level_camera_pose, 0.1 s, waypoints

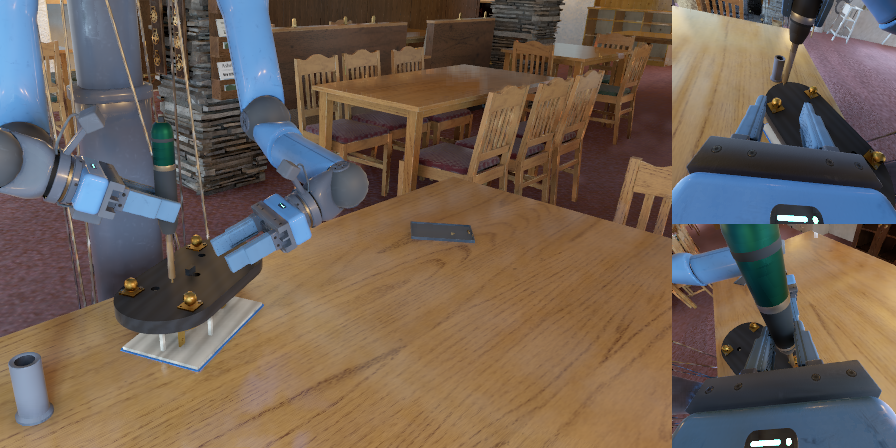R -227 309 794, 81 41 42, 46 0 -89, 30. L -152 401 841, -80 35 -48, -53 -4 85, 48. Base. Camera 573, 1 38 92, 100 -3 0
R443577448581541542546500411030 L462600460420535452447496585048 B500500500

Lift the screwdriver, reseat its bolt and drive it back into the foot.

R443577449581541542546501411000 L463601466425533443439497579036 B500500499
